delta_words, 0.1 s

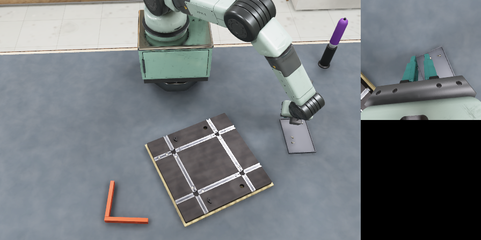R 390 1011 752, 9 87 48, 98 0 -18, 20. Camera 1071, 0 81 58, 100 0 0

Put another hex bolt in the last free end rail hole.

R right 21 down 9 away 9 tipnear 5 ccw 4
